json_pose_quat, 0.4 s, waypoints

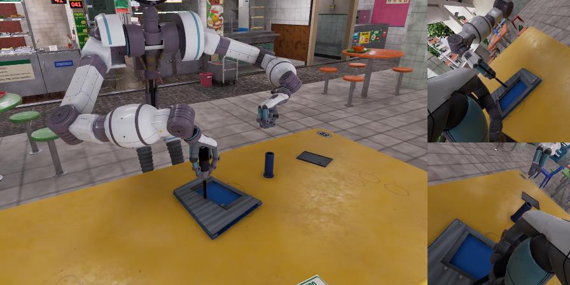R 642 -1 910, 3 -5 -100, -33 94 -5, 23, tips 21 31 152, 33 72 153, 9 77 154. L 507 374 953, 27 -22 -94, -19 94 -27, 0, tips 24 -51 133, 28 -66 135, 9 -55 81. Base. Camera 1529 -368 1458, -83 38 -42, 43 90 -3
{"right": {"position": [0.642, -0.001, 0.910], "rotation": [0.009, -0.168, 0.985, -0.026], "gripper": 0.023, "thumb": [0.021, 0.031, 0.152], "index": [0.033, 0.072, 0.153], "middle": [0.009, 0.077, 0.154]}, "left": {"position": [0.507, 0.374, 0.953], "rotation": [0.122, -0.112, 0.978, -0.126], "gripper": 0.000, "thumb": [0.024, -0.051, 0.133], "index": [0.028, -0.066, 0.135], "middle": [0.009, -0.055, 0.081]}, "base": [0.000, 0.000, 0.000]}

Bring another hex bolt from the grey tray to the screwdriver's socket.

{"right": {"position": [0.642, -0.002, 0.910], "rotation": [0.009, -0.174, 0.984, -0.025], "gripper": 0.009, "thumb": [0.024, 0.062, 0.143], "index": [0.031, 0.059, 0.148], "middle": [0.008, 0.062, 0.147]}, "left": {"position": [0.494, 0.335, 0.927], "rotation": [0.179, 0.022, 0.971, -0.156], "thumb": [0.025, -0.052, 0.132], "index": [0.028, -0.065, 0.135]}, "base": [0.001, -0.001, 0.000]}
